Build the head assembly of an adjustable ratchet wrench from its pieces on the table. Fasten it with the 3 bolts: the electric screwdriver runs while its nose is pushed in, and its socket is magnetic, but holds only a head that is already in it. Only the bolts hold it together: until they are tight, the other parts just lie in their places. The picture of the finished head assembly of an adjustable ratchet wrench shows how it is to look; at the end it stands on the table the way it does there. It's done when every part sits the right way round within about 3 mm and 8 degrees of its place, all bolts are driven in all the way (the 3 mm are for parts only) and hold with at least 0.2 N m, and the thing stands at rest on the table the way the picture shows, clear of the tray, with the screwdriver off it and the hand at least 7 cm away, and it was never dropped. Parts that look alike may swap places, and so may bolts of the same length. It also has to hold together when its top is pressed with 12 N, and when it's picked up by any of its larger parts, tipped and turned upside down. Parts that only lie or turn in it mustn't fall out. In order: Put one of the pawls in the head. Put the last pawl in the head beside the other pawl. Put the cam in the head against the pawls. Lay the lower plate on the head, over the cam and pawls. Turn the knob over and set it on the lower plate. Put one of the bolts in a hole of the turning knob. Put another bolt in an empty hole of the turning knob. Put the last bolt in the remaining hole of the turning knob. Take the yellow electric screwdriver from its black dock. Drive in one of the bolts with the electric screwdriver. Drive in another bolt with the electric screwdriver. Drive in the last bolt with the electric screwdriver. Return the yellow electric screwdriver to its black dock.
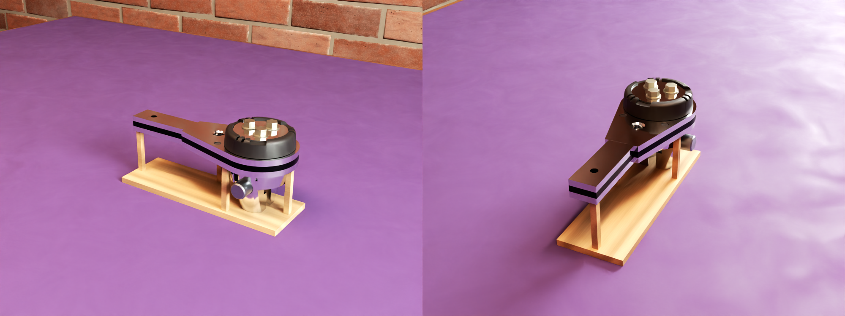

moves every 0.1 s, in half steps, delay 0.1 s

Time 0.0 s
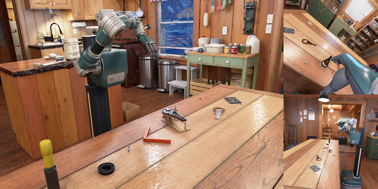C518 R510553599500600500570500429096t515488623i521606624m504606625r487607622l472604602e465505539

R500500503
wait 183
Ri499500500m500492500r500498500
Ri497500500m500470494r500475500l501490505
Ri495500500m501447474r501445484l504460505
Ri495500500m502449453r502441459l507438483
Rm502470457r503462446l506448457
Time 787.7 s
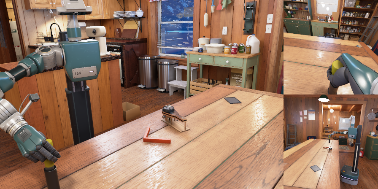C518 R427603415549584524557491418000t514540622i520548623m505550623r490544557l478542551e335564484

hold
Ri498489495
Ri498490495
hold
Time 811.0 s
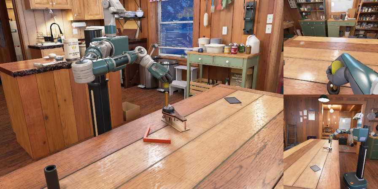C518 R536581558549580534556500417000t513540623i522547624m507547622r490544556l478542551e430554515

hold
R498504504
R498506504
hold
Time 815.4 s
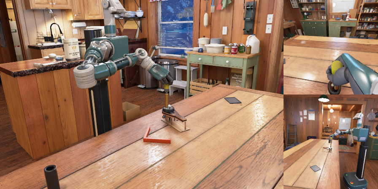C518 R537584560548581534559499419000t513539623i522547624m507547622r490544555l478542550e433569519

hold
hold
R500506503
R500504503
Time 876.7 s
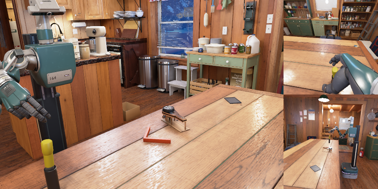C518 R417569426545582534557503418070t515505624i524589625m507589625r490540566l479539559e338595456

hold
hold
hold
hold
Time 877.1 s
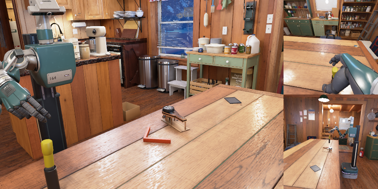C518 R417569426545582534557503418070t515505624i524589625m507589625r490540566l479539559e338595456

done
